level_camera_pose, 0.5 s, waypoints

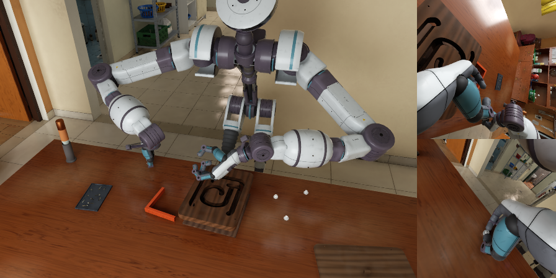R -289 968 1235, 0 100 0, -24 0 97, 2, tips 24 41 133, 27 72 135, 9 55 81. L -62 780 1013, -88 0 47, 33 -71 62, 16, tips 24 -33 133, 26 -83 136, 8 -55 93. Base. Camera 971, -1 56 83, 100 2 0
R428742559500600500476500597002t500500500i500500500m500500500 L485695503412500547533429562016t500500500i500500500m500500500 B500500500

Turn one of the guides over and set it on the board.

R428731558507600501476501597000t501504499i500497499 L485695503412500547533428562015t500500501m500501500
